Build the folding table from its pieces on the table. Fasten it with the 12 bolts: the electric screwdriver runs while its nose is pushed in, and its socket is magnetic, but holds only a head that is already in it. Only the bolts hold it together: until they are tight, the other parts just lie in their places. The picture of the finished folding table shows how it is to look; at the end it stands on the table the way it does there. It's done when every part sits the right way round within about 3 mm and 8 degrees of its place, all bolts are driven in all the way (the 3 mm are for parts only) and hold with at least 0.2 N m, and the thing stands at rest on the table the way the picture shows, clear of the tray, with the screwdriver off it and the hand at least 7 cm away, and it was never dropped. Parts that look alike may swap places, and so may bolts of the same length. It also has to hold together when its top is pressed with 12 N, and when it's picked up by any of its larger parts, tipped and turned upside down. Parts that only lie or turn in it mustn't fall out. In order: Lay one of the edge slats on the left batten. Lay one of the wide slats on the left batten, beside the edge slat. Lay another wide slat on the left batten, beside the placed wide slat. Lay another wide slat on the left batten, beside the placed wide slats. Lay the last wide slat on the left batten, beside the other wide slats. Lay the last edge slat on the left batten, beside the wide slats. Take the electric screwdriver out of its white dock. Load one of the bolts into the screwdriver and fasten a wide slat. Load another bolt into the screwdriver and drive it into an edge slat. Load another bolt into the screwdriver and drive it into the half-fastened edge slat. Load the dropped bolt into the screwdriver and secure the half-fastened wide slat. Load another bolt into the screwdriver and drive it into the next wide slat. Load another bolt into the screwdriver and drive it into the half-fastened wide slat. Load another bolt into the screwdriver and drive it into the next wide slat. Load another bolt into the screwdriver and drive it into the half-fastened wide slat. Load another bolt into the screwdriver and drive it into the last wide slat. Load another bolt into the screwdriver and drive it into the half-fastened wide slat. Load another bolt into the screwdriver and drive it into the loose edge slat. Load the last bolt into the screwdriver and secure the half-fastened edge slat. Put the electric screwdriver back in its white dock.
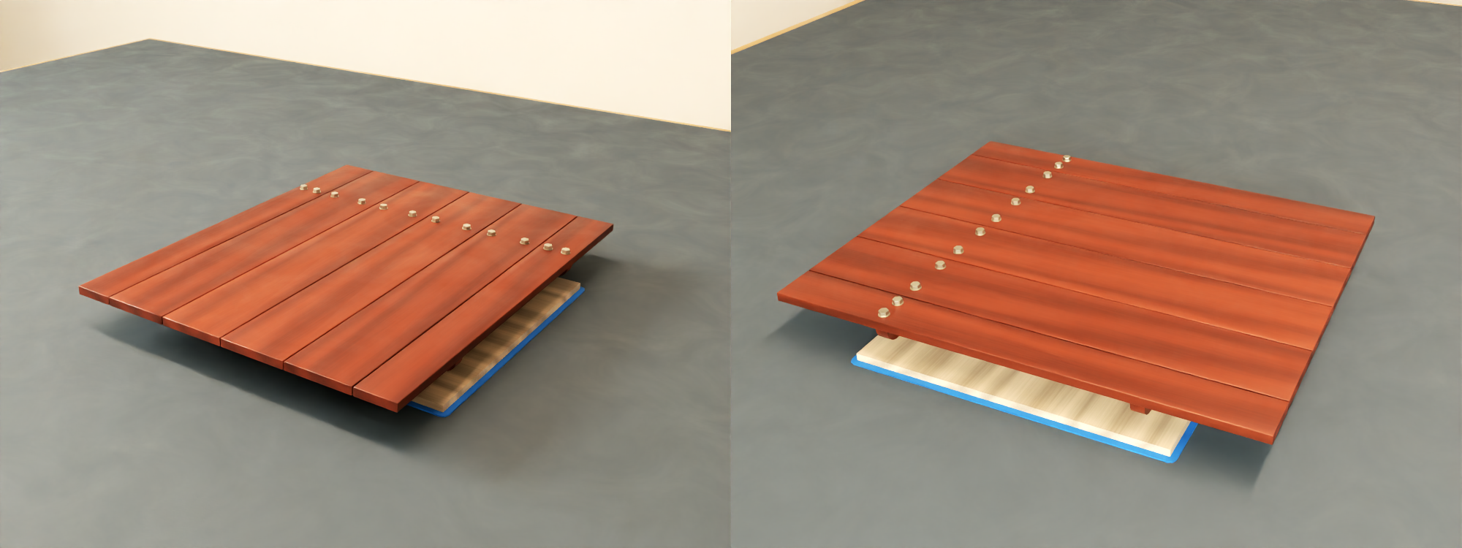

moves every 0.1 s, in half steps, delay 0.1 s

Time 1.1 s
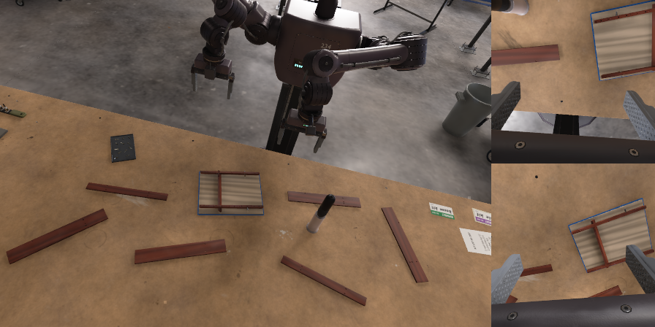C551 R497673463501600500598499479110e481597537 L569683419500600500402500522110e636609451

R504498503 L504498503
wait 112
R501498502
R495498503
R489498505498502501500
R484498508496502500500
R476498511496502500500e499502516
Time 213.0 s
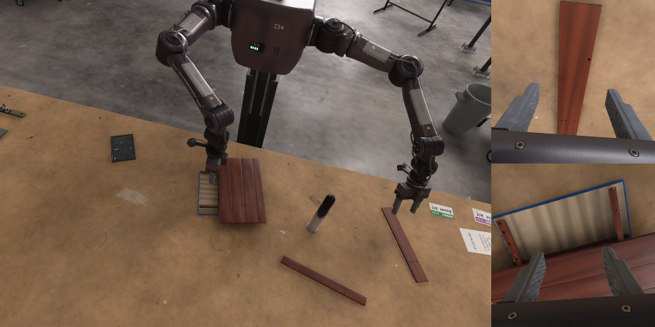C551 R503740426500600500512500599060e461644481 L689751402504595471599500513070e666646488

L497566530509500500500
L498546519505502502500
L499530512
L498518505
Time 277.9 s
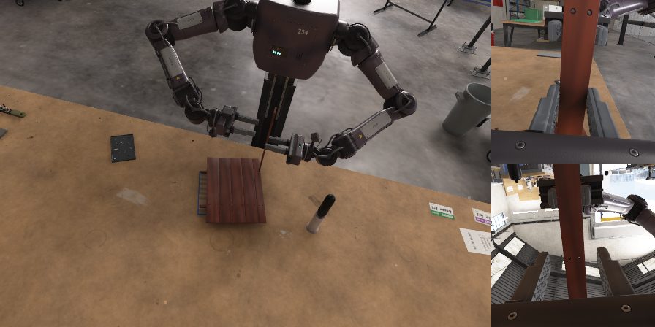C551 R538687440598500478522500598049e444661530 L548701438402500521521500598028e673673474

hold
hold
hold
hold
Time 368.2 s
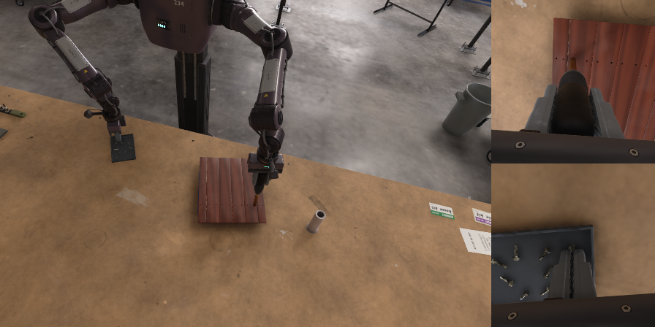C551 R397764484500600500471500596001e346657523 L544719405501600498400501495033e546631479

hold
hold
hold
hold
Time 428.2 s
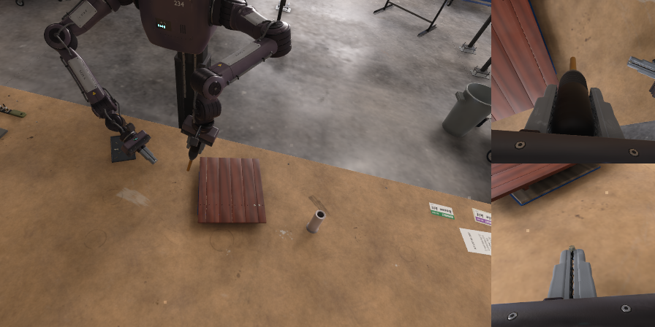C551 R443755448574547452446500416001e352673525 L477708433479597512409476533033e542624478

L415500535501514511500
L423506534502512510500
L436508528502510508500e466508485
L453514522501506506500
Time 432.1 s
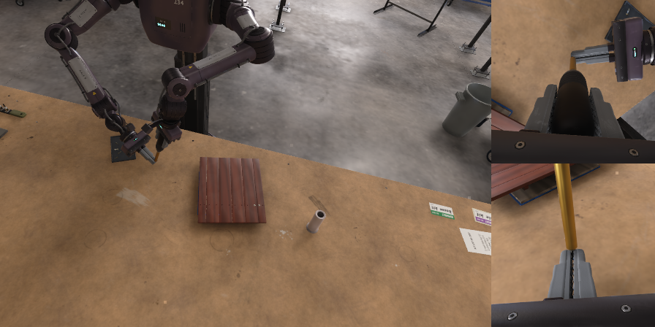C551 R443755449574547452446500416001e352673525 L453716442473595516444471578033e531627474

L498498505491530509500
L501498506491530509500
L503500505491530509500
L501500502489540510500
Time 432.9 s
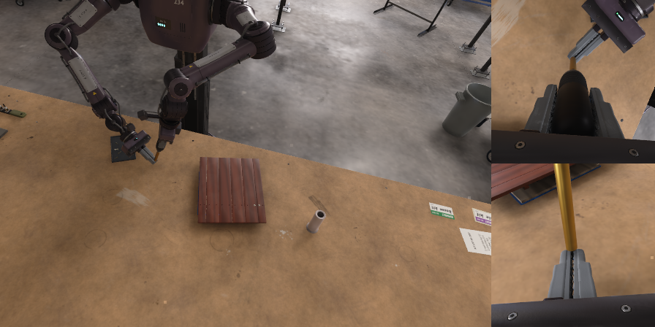C551 R443756449574547452446500416001e353673525 L454716442471594517506484598033e530622475

L500500504475576514500
L500500504478572515500e480480500
L500500504480568514500
L499500503485550509500e488502497
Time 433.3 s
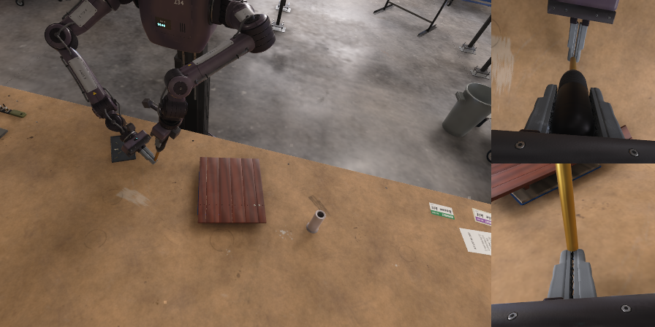C551 R443755449574547452446500416001e353673525 L454716442471594518564505576033e528617475

L499500503491528504500
L501502502496512502500
L501500502498504501500
hold
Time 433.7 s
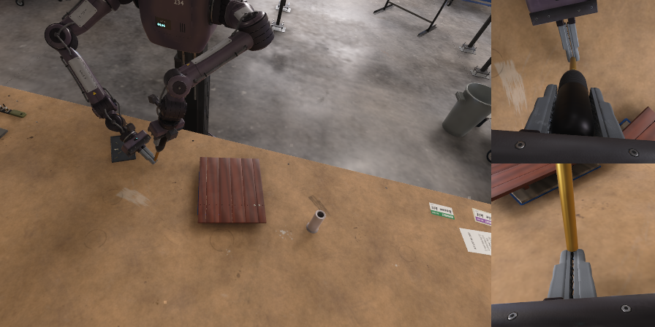C551 R443755449574547452446500416001e353673525 L453716442472594518574510566033e528617475

hold
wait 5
L500504504
L500508504
L500508504
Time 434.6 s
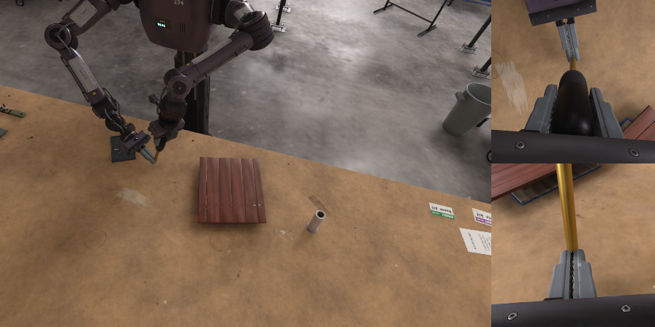C551 R443756449574547453446500416001e353673525 L453716442472594518575510566033e528618475

L499508503
L497508504
hold
hold
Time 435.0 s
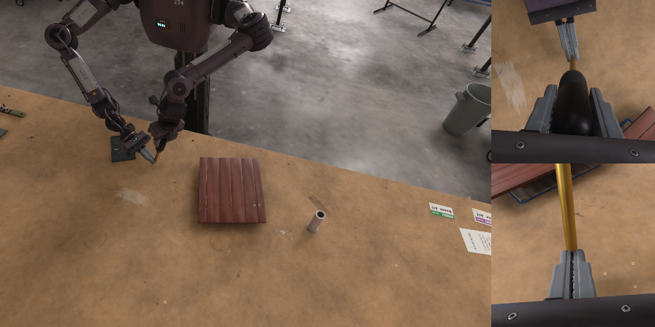C551 R443756449574548452446500416001e353673525 L453717442472594518575509566033e527618475

hold
L500502504
L500498504
L502496504
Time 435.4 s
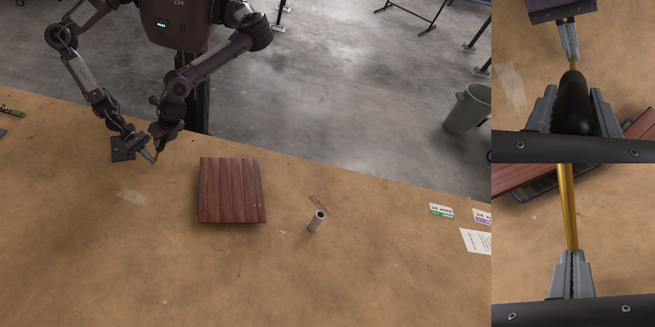C551 R443756449574548453446500416001e353673525 L453717442472594518574510566033e527618475

L502496504
L504498503
L502500504
hold
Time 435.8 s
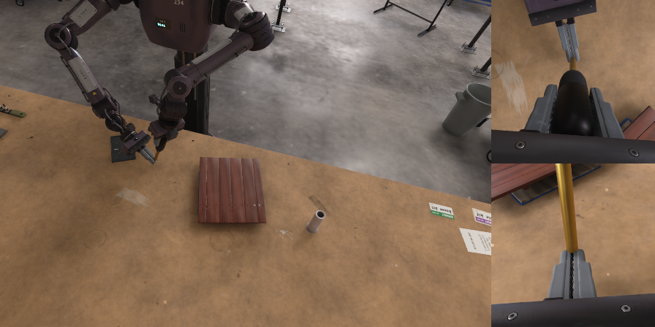C551 R443755449574547452446500416001e353673525 L454716442472594518575510566033e528618475

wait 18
R501496502499500498514
R501496502499500498507
hold
R501496502
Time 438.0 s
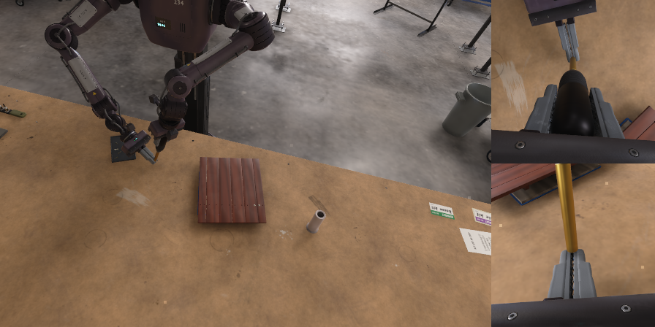C551 R443755449574547452446500416015e353673525 L454716442472594518575509566033e528618475

hold
hold
hold
R499494503 L502496504
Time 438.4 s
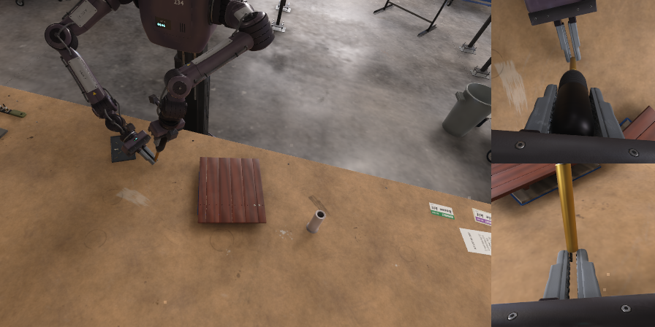C551 R443755449574547452446500416007e353673525 L454716442472594518574510566033e528618475

R495492504 L503492501
R488484508 L512484497502494499500
R481476516504502498500 L526478490503486496500
R473476522517510499500 L542478485506474493500
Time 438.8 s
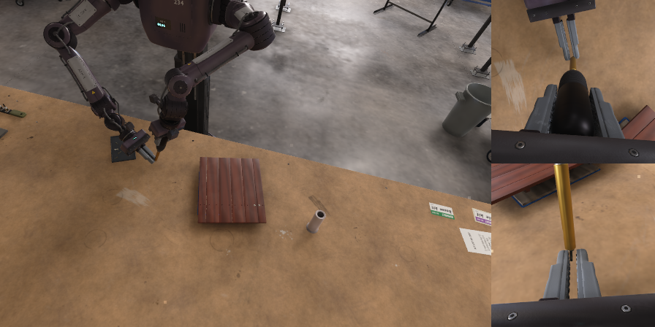C551 R442753449575546452446500416007e349670527 L456714441472594518572508569033e530617476

R471478523533520495500 L557484480507462488500
R466488522550530490500 L570490474507452486500
R462500522565542487500 L581492471508446485500
R461508525572552488500 L585494469510442484500
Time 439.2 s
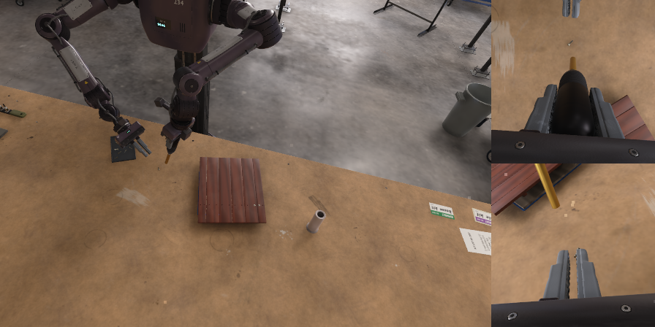C551 R434749454569557455432528432007e343666532 L469712436475596514547499588033e537617478

R462508527575558489500 L585494469508440485500
R460508528571562491500 L585496469508440485500
R459506526568566495500e498488496 L586494471507440486500e522518505
R457508527566572495500 L583494474507442486500
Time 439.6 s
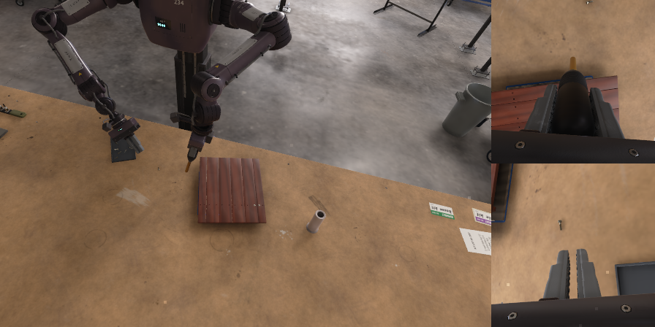C551 R425751459555575463418556492007e341664534 L488711428481597511501489599033e545620481

R457508527563578497500 L579496476505444487500
R456510529560580501500 L578496472503442488500
R457508527554580503500 L579492470503440488500e503502501
R459506526547582507500 L583492470503440488500
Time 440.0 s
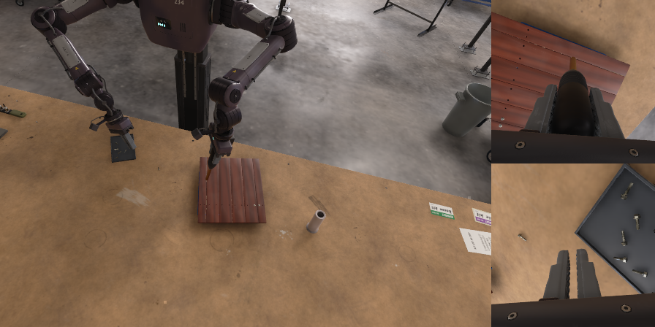C551 R416753465537589475436544563007e342664533 L507711422486599507456488589033e549621482

R460506528544586510500e516504477 L583492470501440488500
R460506528539586513500 L585496474501438488500e496506497
R461502525534586515500 L584494472499438489500
R462502527530584517500 L583492470498438490500
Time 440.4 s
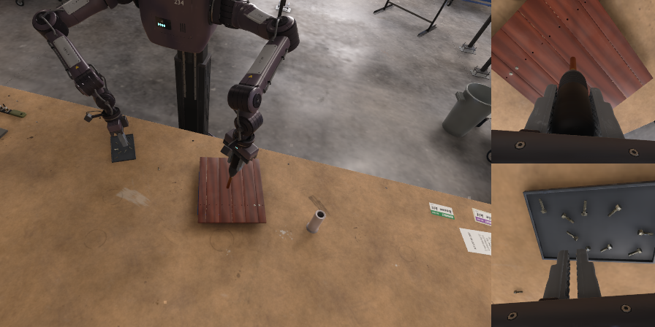C551 R407755471517598487490515598007e345665529 L526710414492600503419492558033e550622483

R463502524524578518500e522502472 L584494472498438492500
R472502520516562515500e518488472 L578496474498442492500
R482502513510542511500e514482474 L571498478498448492500
R490502507505522506500 L559502484497458493500
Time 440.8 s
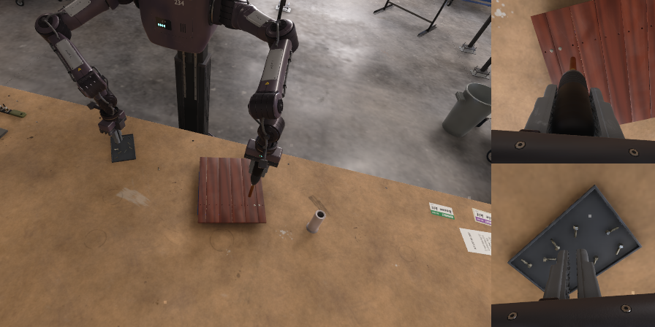C551 R400755475502600498541501591007e348664524 L544710407498600500401498516033e548625481

R495500504 L543506489496468495500
R498498505 L523506493496480497500
L506504499
L499502503
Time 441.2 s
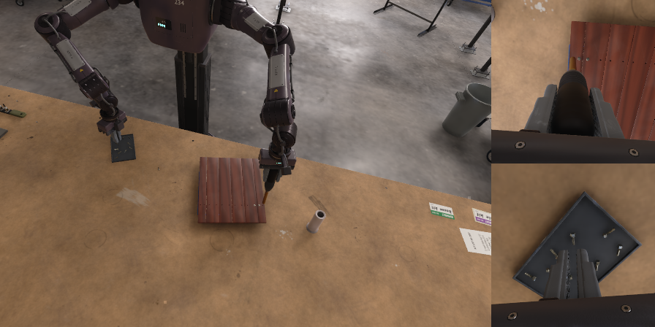C551 R399756475500600500546501589007e348663524 L553713404501600498400501495033e546628480

hold
L498496505500500500500
hold
hold
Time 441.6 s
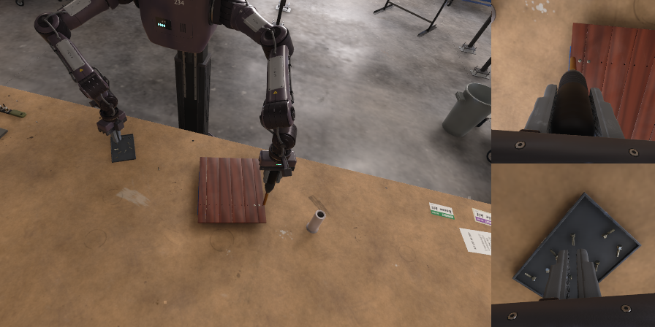C551 R399756475500600500546500589007e348664524 L553713404501600498400501495033e546629480

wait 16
R499502503500502500500 L496498511
R498508501 L494500516
R497516504500504500500 L495500513
R497520504500506500500 L497498508
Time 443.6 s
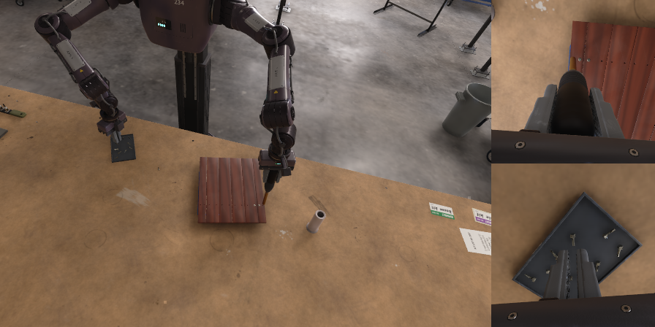C551 R399757475500600500547500588007e348664524 L552714405501600498400501495033e548628481

R496522502499506498500 L496500506
R496522502499504498500 L495500504
R497518504 L496500506
R499512503500502500500 L496498506
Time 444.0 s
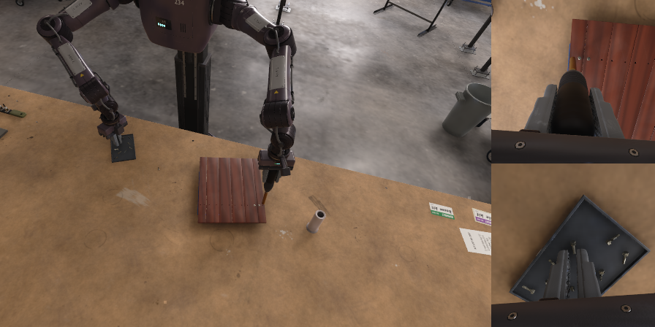C551 R398762475500600500551500586007e349667524 L552715405501600498400501495033e548629481

R499506503 L498498505
R499504503
hold
hold
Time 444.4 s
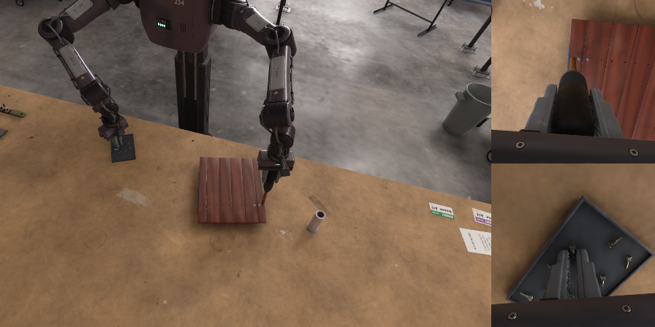C551 R399764475500600500551500586007e350667524 L552715406501600498400501495033e548629481

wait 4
R499502503500500500493
L498498505
L500500504
L500500504
L498502505
L496504506
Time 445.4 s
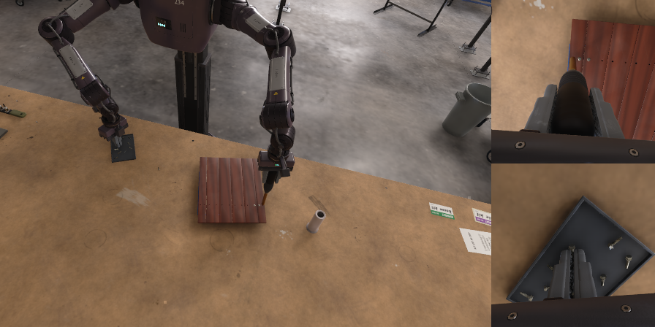C551 R399764475500600500551500586001e350667524 L552716405501600498400501495033e548629481

L496506506
L497504504
L499504503
L499504503
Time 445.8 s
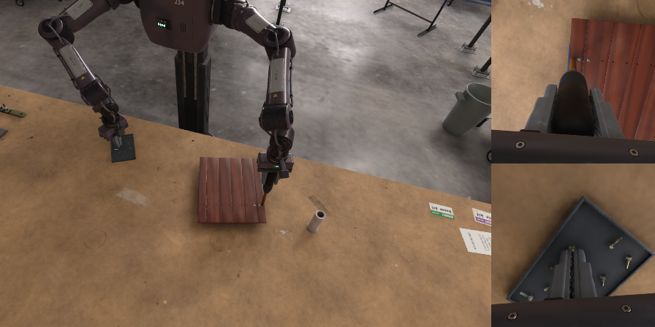C551 R399764475500600500551500586001e350667524 L552718406501600498400501495033e548630480

L499506503
hold
hold
L500504504
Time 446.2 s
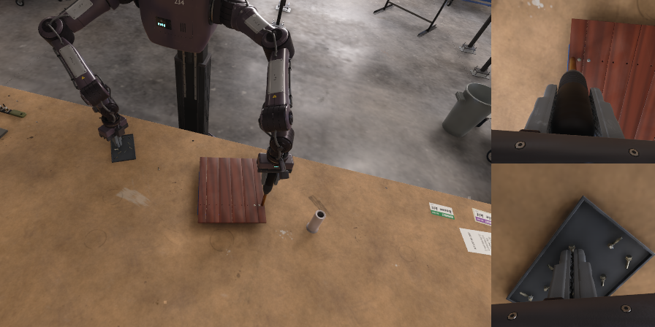C551 R399764475500600500551500586001e350667524 L552718405501600498400501495033e547631480

hold
hold
hold
L501506506
